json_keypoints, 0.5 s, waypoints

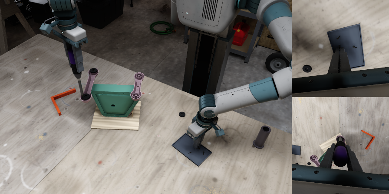R 740 -223 370, 0 -1 -100, -16 -99 1, 33. L 569 234 16, -3 -5 -100, 95 -31 -1, 2. Base. Camera 1266 409 976, -61 -38 -70, -53 85 0
{"right": {"points": [739.6, -222.6, 490.3, 744.2, -197.2, 370.1, 735.7, -249.6, 370.4]}, "left": {"points": [571.6, 240.0, 135.5, 579.1, 230.5, 15.6, 558.0, 237.5, 15.8]}, "base": [0.0, 0.0, 0.000]}

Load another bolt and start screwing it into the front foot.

{"right": {"points": [739.4, -222.6, 491.3, 743.3, -202.1, 371.2, 736.3, -244.7, 371.4]}, "left": {"points": [570.9, 239.7, 136.9, 577.3, 230.6, 17.0, 558.3, 236.9, 17.2]}, "base": [0.0, -0.1, 0.000]}
